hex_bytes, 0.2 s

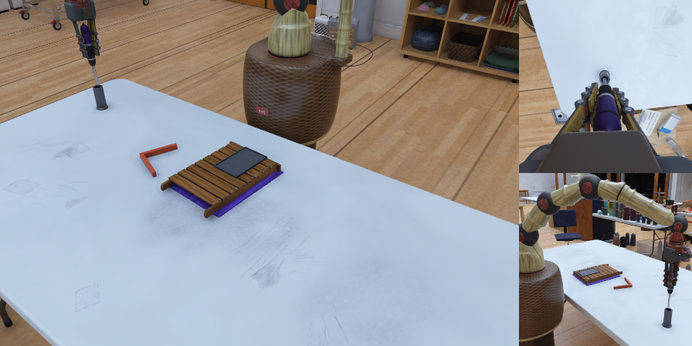R -639 590 1632, 1 100 -3, -66 -2 -75, 29. Base. Camera 828, 0 58 82, 100 0 0

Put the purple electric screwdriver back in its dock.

7CD7E8954800800800FFF800800800
